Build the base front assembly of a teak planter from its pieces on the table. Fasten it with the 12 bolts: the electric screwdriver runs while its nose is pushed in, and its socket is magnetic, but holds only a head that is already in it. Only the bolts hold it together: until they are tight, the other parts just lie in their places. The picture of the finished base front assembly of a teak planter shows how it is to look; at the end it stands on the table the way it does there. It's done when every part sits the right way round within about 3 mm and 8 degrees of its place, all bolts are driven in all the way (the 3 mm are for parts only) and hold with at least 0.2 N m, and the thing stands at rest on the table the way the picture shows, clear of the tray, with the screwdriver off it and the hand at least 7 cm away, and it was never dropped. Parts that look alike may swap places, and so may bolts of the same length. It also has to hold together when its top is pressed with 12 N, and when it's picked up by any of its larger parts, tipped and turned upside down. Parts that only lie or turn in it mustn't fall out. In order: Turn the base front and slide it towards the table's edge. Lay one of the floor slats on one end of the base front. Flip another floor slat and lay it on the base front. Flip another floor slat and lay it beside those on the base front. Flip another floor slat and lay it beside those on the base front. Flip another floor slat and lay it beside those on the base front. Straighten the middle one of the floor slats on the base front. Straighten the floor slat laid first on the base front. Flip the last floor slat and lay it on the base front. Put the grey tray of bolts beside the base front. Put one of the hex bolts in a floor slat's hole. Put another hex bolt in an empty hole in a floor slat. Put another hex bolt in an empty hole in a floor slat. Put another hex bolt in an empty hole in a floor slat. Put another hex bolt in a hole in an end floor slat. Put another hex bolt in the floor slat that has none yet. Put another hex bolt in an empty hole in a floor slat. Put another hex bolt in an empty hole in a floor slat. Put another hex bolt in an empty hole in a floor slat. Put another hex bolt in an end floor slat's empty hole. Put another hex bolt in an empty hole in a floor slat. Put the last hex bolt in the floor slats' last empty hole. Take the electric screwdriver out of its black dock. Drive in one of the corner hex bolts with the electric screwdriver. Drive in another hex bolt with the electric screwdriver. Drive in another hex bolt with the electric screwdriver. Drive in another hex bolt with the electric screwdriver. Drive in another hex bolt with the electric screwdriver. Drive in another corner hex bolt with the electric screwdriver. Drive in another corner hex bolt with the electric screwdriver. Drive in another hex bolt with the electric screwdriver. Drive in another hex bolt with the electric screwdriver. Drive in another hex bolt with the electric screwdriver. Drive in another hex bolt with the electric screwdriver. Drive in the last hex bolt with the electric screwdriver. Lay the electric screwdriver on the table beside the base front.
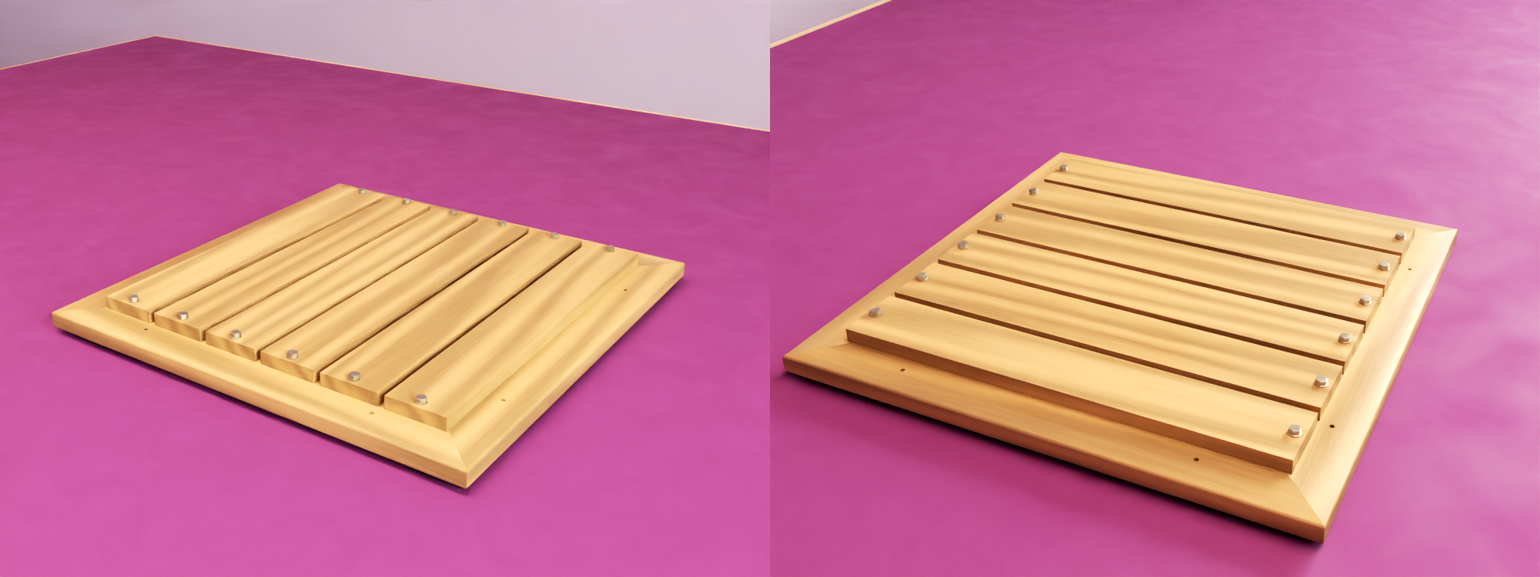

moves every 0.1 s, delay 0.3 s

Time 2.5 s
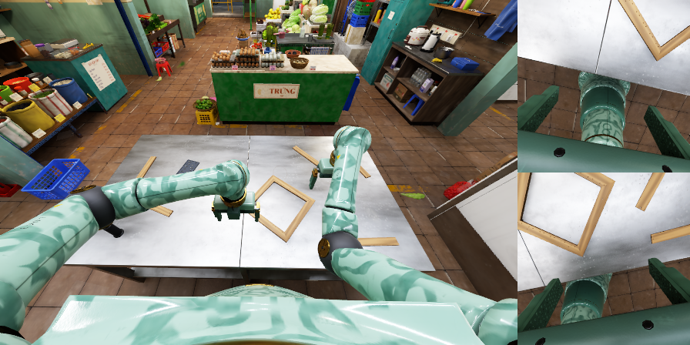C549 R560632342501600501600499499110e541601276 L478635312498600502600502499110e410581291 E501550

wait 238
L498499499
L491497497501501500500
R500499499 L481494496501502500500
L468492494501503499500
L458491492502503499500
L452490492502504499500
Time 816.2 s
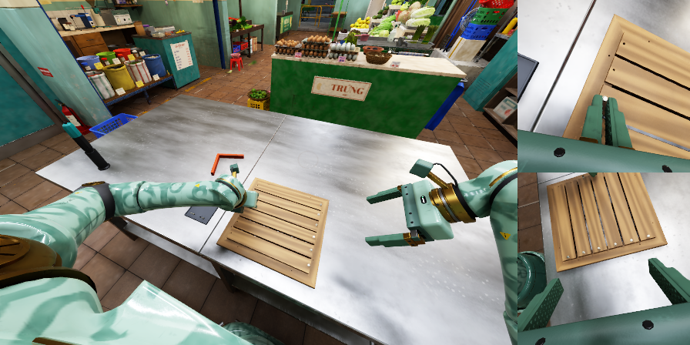C545 R563595303446580525542501591109e600595232 L485633341517585549597493479006e404583304 E523546

hold
hold
hold
hold
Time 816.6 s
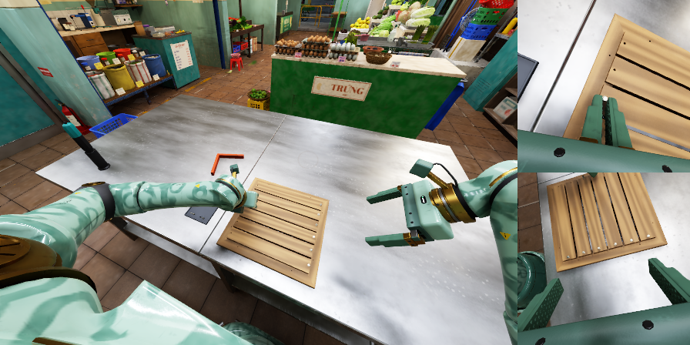C545 R563595303446580525542501591109e600595232 L485633341517585549597493479006e404583304 E523546

hold
hold
hold
hold
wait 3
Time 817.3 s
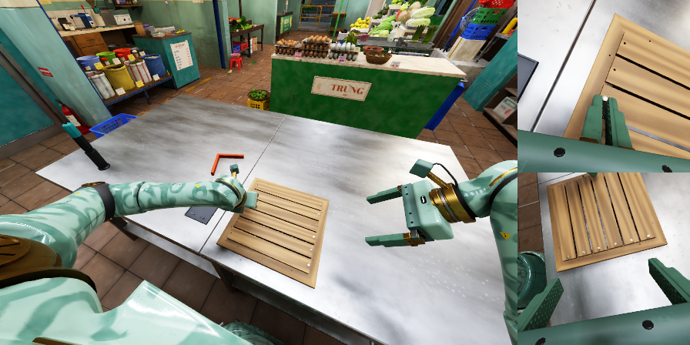C545 R563595303446580525542501591109e600595232 L485633341517585549597493479006e404583304 E523546

hold
hold
hold
hold
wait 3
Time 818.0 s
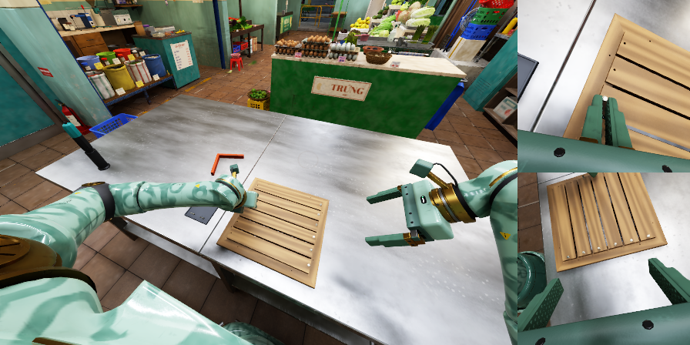C545 R563595303446580525542501591109e600595232 L485633341517585549597493479006e404583304 E523546

hold
hold
hold
hold
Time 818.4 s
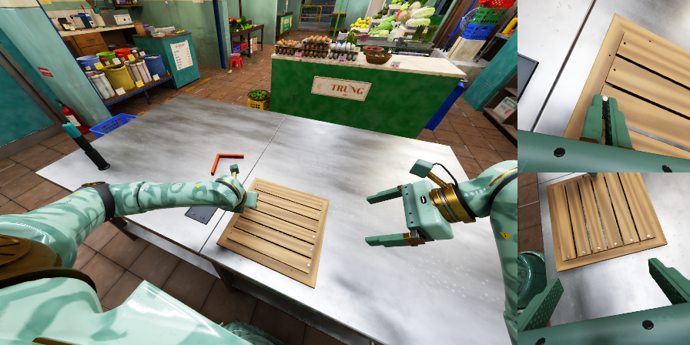C545 R563595303446580525542501591109e600595232 L485633341517585549597493479006e404583304 E523546

hold
L500500500500500500514
L500500500500500500504
L500499500
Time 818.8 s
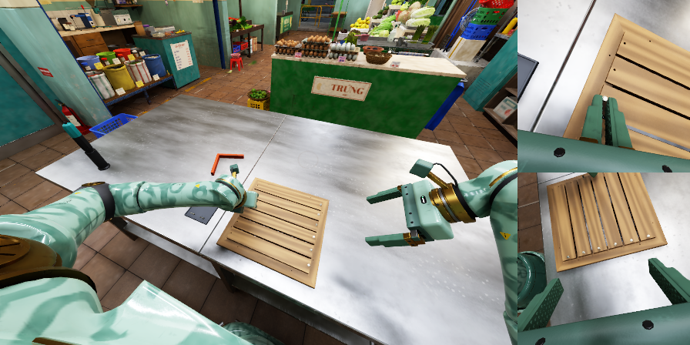C545 R563595303446580525542501591109e600595232 L485633341517585549597493479006e404583304 E523546

L500496499
L500493499
L500488499
L497485500498499499500
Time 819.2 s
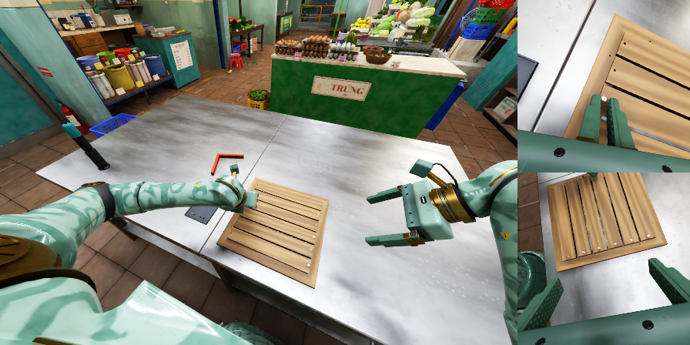C545 R563595303446580525542501591109e600595232 L485633341517585549597493479010e404583304 E523546

L491486502494495494500
L484491503490491488500
L475497504484486483500
L468500506479483479500
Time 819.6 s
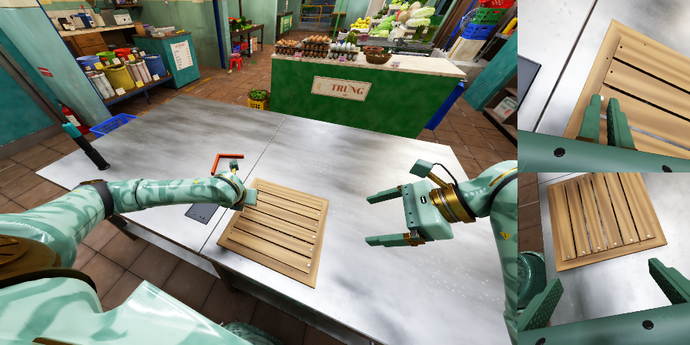C545 R563595303446580525542501591109e600595232 L484628341518586548598491480010e401580304 E523546

L465501508476481478500
L465501508475481480500
L467501508474482482500
L469501507474483484500
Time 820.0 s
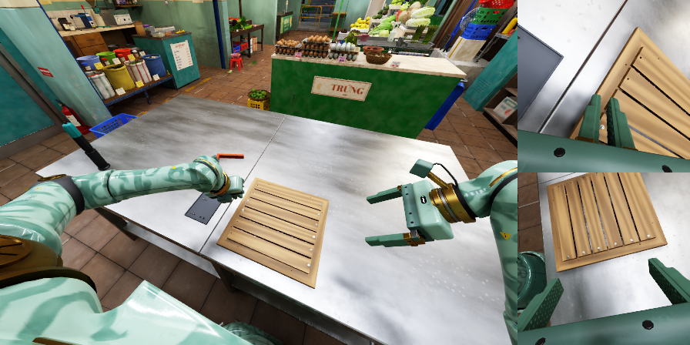C545 R563595303445580525542501591109e600595232 L473627343533589531593464507010e386570298 E523546

L467501508472483486500
L465501508470483488500
L465499508468483489500
L465499507467484490500
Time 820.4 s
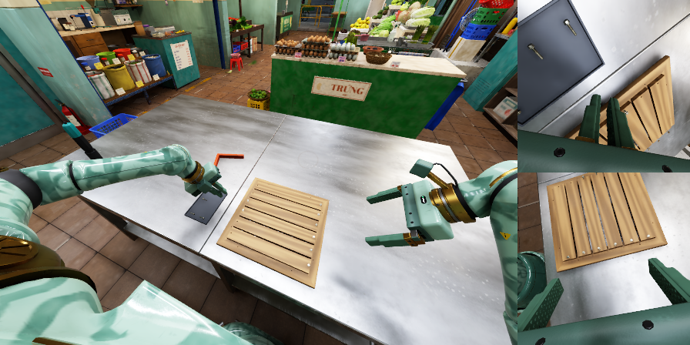C545 R563595303446580525542501591109e600595232 L459629345550586509575452546010e379562293 E523546

L466499506467486492500
L468501505468488494500
L474504504474490496500
L482507503481493498500
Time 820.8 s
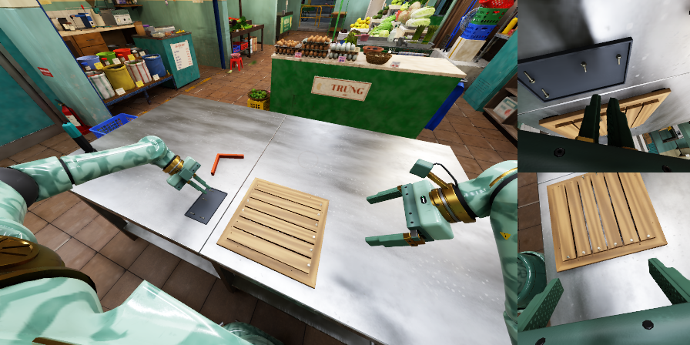C545 R563595303446580525542501591109e600595232 L443629348564575484552472580010e381564295 E523546

L491509501490497499500
L497508499496499500500
L500505498
hold
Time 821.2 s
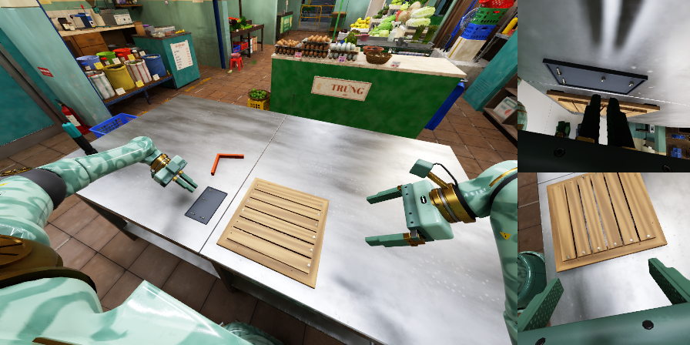C545 R563595303446580525542501591109e600595232 L433630350572563470540499592010e388569300 E523546

hold
hold
hold
hold
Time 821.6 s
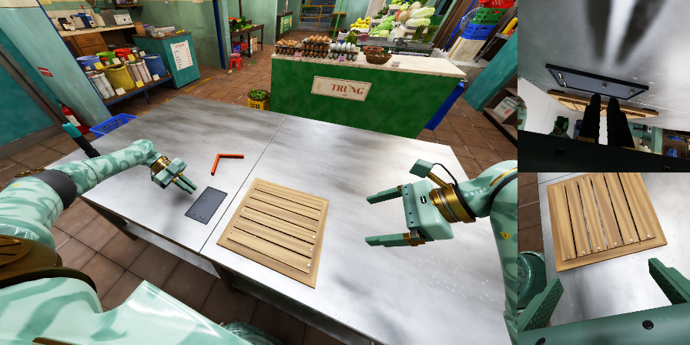C545 R563595303446580525542501591109e600595232 L433632349572563469540500592010e388570300 E523546

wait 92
L502501499e502505499
L505504498
L509508496
L513510494e501510495
L515511493500499500500
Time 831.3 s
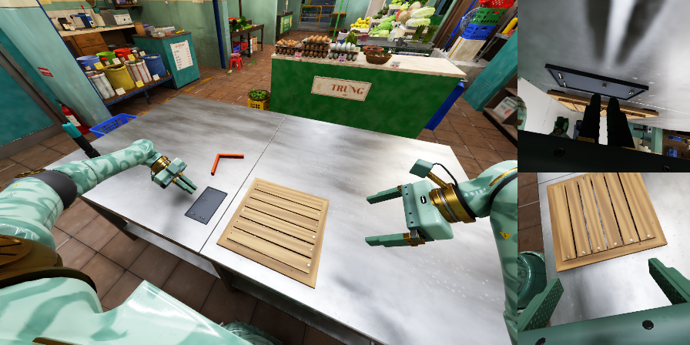C545 R563595303446580525542501591109e600595232 L434633349572563469540500592010e389571300 E523546

L514511493
L511508495
L507505497
L504503499
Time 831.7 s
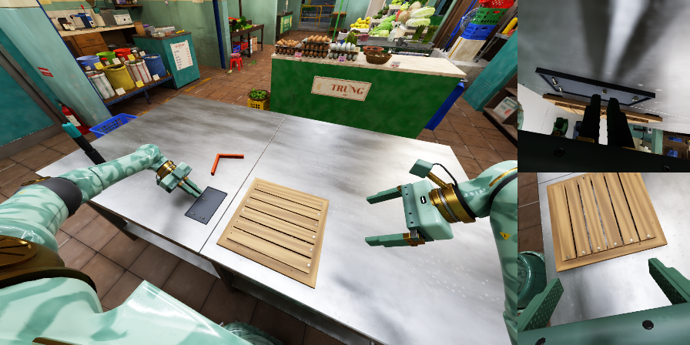C545 R563595303446580525542501591109e600595232 L439637347572563469539500592010e389575298 E523546

hold
hold
L500500499
L500500499500500501490
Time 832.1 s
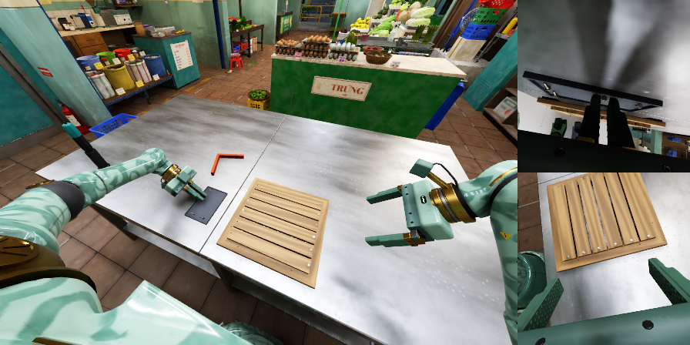C545 R563595303446580525542501591109e600595232 L442639346572563470539500592010e390576298 E523546

hold
hold
hold
hold
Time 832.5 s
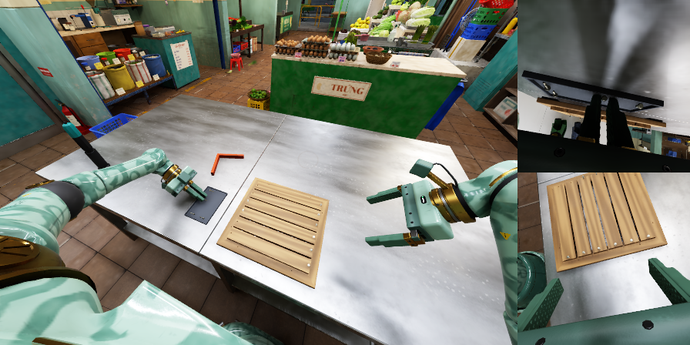C545 R563595303446580525542501591109e600595232 L442639346571563470539500592006e390575298 E523546

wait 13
L500498500
L500494500
L501489500501500500500
L502484500503501499500
L506483501508504499500
L513486501516508500500
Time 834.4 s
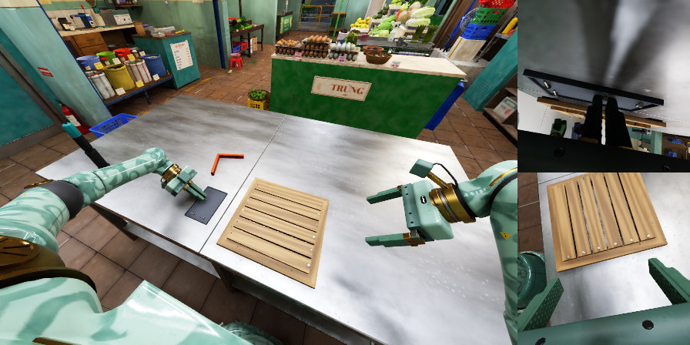C545 R563595303446580525542501591109e600595232 L442638346571563470539500592006e389574297 E523546

L521491501524511501500
L526495501530514501500
L528496502532517501500
L527496502530517503500
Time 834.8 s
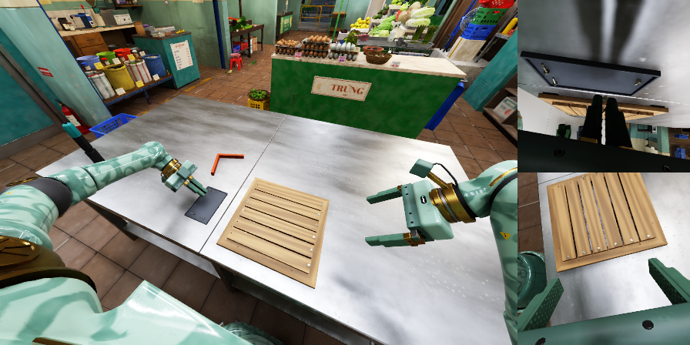C545 R563595303446580525542501591109e600595232 L446632346569568475546485587006e385571295 E523546

L527497501530517504500
L528497501531518506500
L528497501530520508500
L528496501530521510500
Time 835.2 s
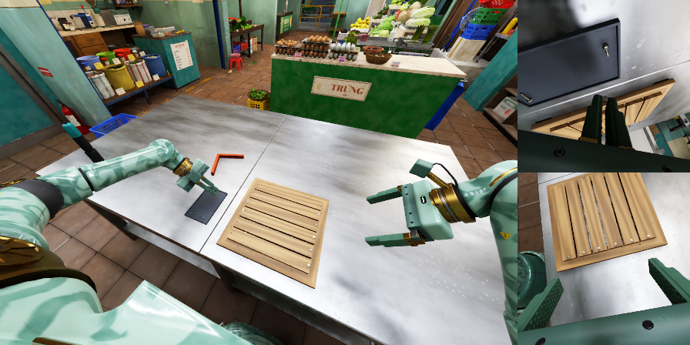C545 R563595303446580525542501591109e600595232 L458631348562578492566454559006e384571294 E523546

L527497501528520511500
L526495502527520511500
L525496503525520513500
L526496503525521515500
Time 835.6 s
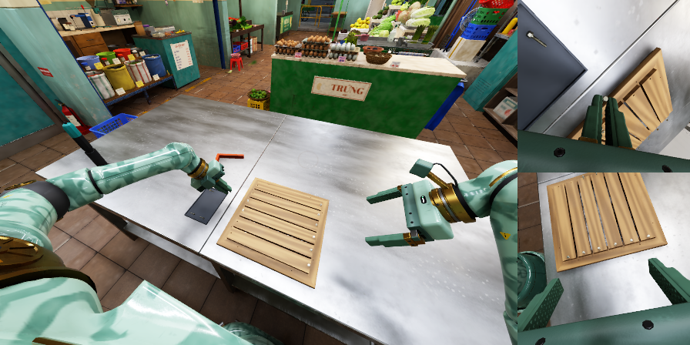C545 R563595303446580525542501591109e600595232 L469630350552585512584447513006e388574296 E523546

L526497502524521516500
L524498501522520516500
L520501501517516514500
L513507501511510509500
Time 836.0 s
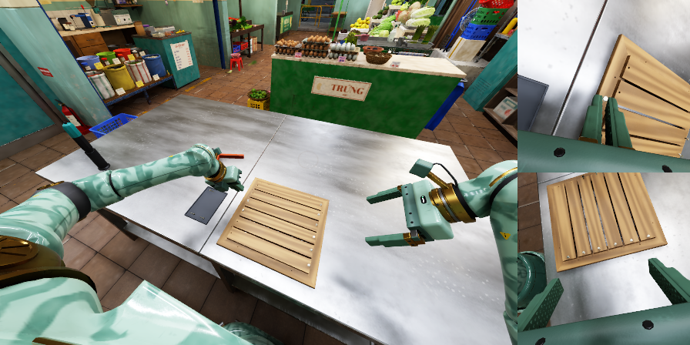C545 R563595303446580525542501591109e600595232 L481628351541587529590468470006e397580301 E523546

L506511501506505504500
L502510499
L501506498
L500503498500500500500
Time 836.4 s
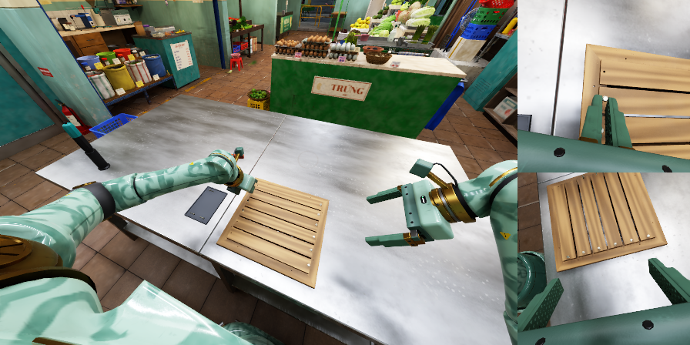C545 R563595303446580525542501591109e600595232 L488629352533585540585492448006e403584303 E523546

hold
hold
hold
hold
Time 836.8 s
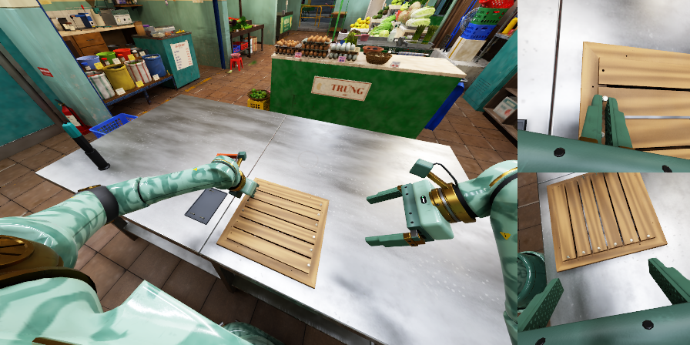C545 R563595303446580525542501591109e600595232 L489631352533585541584493447006e404585302 E523546

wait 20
L499501499
L500502498
L500502498
L501501498
L501501499
hold
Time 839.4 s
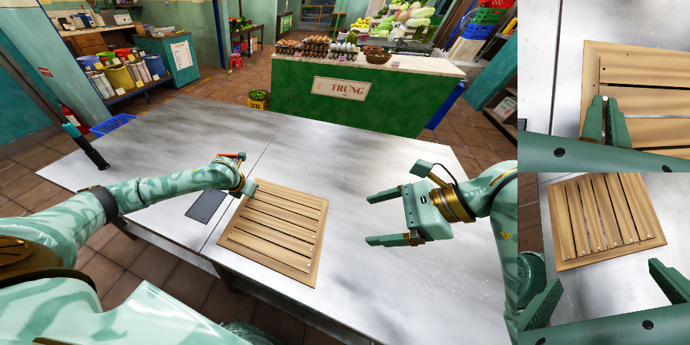C545 R563595303446580525542501591109e600595232 L489632352533585541584493447006e404585302 E523546

L500501500
hold
L499502499
hold
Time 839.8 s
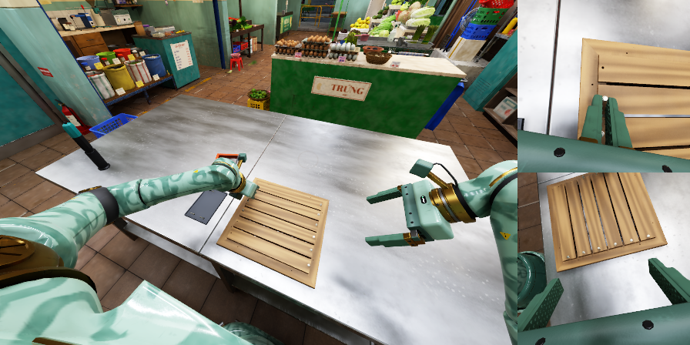C545 R563595303446580525542501591109e600595232 L489632351533585541584493447006e404585302 E523546

L499503499
hold
hold
hold
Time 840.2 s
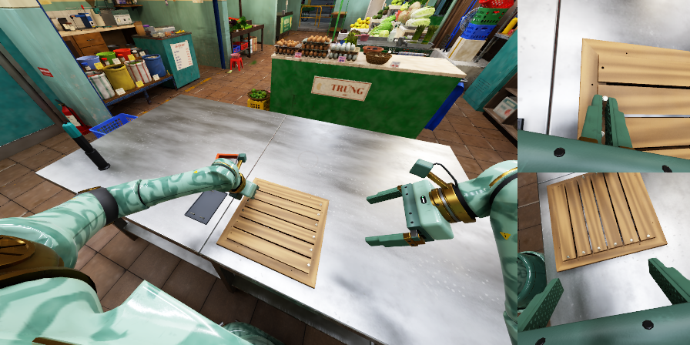C545 R563595303446580525542501591109e600595232 L489632352533585542584493447006e404585302 E523546

hold
hold
hold
hold
hold
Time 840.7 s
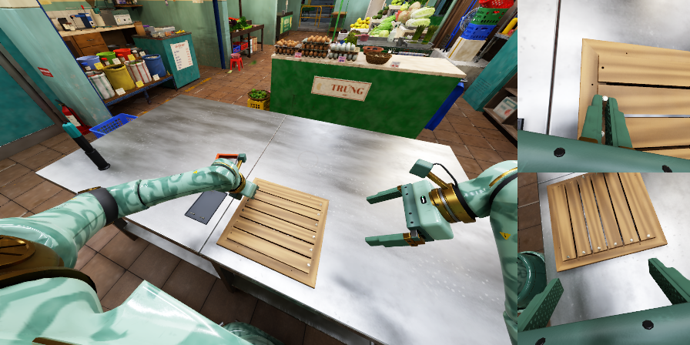C545 R563595303446580525542501591109e600595232 L489632352533585542584493447006e403585302 E523546

hold
L500500499
L500498498
L500497499
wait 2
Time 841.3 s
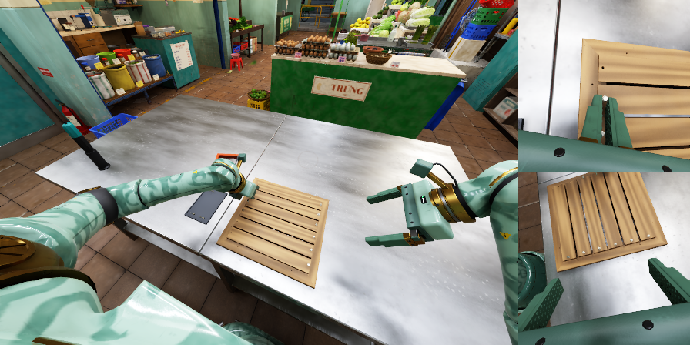C545 R563595303446580525542501591109e600595232 L489632351533585541584493447006e404585302 E523546

hold
hold
hold
hold
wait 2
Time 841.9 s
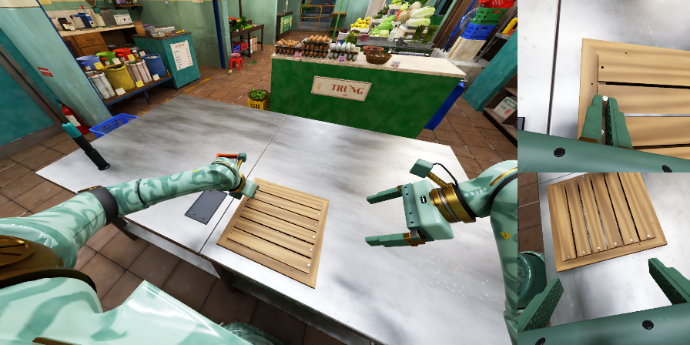C545 R563595303446580525542501591109e600595232 L489632351533585541584493447006e404585302 E523546

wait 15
L500500500
hold
L500501500
L500501500
L500501500
hold
L500500500
hold
L500501500
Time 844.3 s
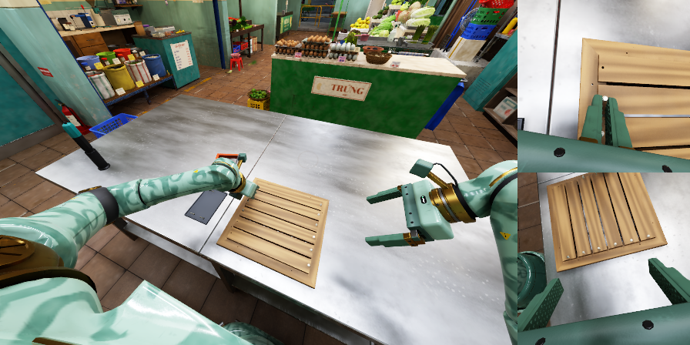C545 R563595303446580525542501591109e600595232 L489632351533585541584493447006e404585302 E523546

L500502500
hold
L500503500
hold
L500500500500500500500
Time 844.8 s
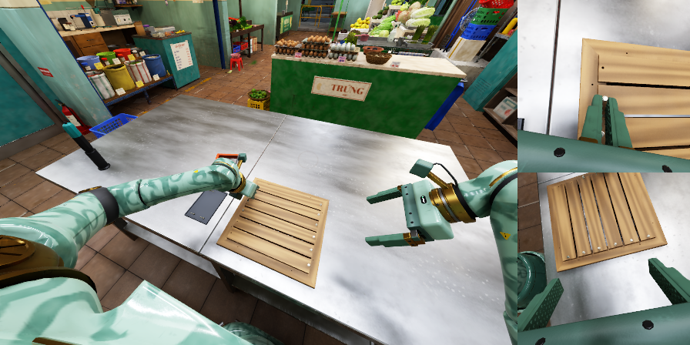C545 R563595303446580525542501591109e600595232 L489632352533585541584493447006e404585302 E523546

hold
hold
hold
hold
hold
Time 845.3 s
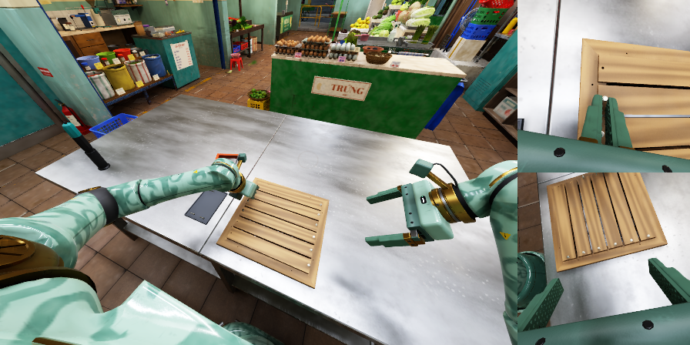C545 R563595303446580525542501591109e600595232 L489632351533585541584493447006e404585302 E523546

hold
hold
hold
hold
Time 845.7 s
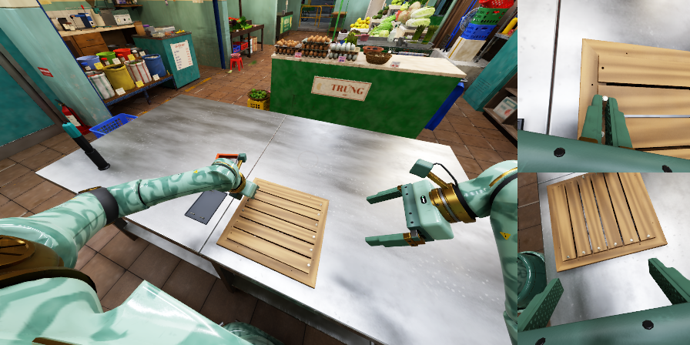C545 R563595303446580525542501591109e600595232 L489632352533585542584493447006e404585302 E523546

L500499500
L500497500499500501500
L500495500
L500496500500500500500
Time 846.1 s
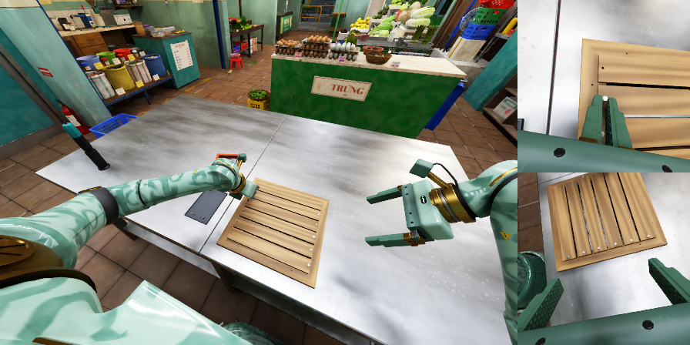C545 R563595303446580525542501591109e600595232 L489632352533585542584493447006e404585302 E523546

hold
hold
hold
hold
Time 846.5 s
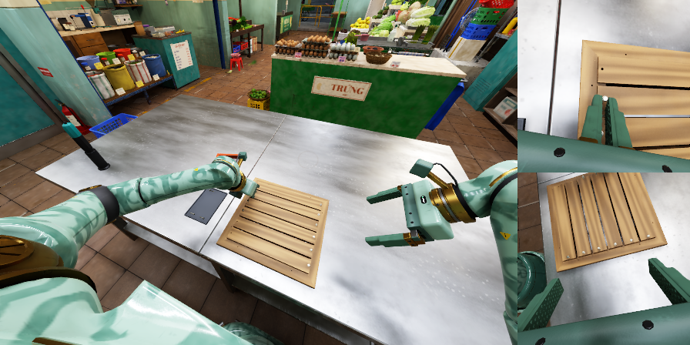C545 R563595303446580525542501591109e600595232 L489631352533585541584493447006e404585302 E523546

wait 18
L499501499
L499502499
hold
L500502500
hold
L500501499
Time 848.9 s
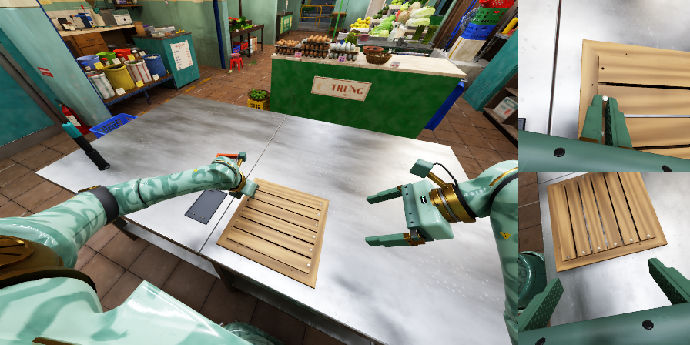C545 R563595303446580525542501591109e600595232 L489632352533585541584493447006e404585302 E523546

hold
L499501499
hold
L500501500
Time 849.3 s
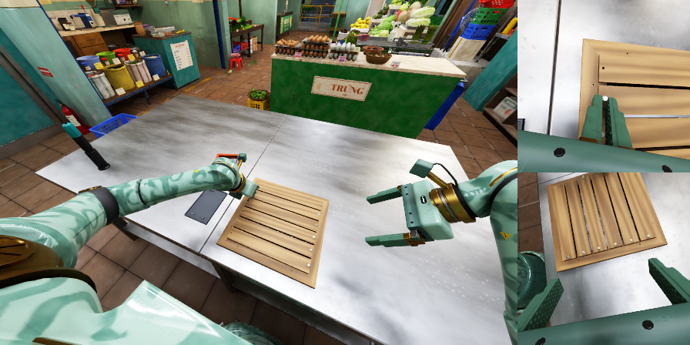C545 R563595303446580525542501591109e600595232 L489632351533585541584493447006e404585302 E523546

L500501500
L500501500
hold
L499501500
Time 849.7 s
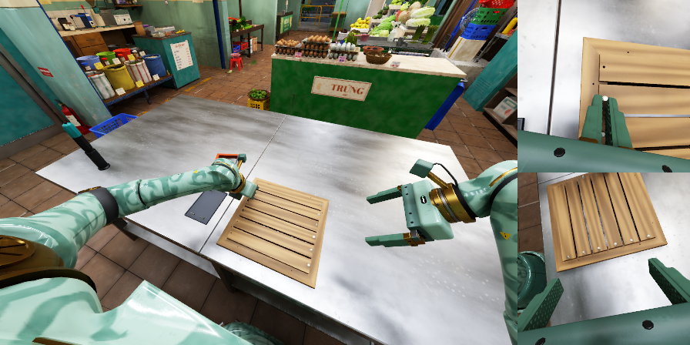C545 R563595303446580525542501591109e600595232 L489633351533585541584493447006e404585302 E523546

hold
L500500500
hold
hold
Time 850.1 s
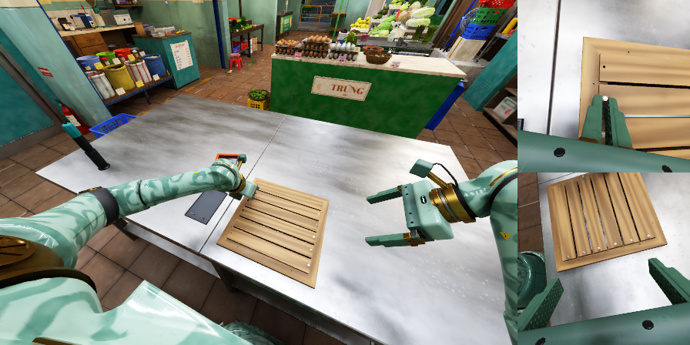C545 R563595303446580525542501591109e600595232 L489634351533585541584493447006e404586301 E523546

hold
hold
hold
hold
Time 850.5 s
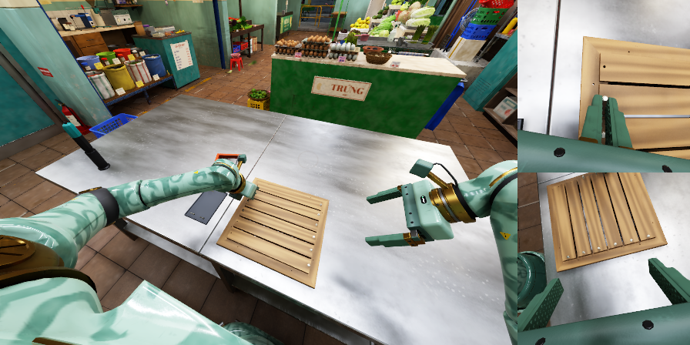C545 R563595303446580525542501591109e600595232 L489634352533585541584493447006e404586302 E523546

hold
hold
hold
hold
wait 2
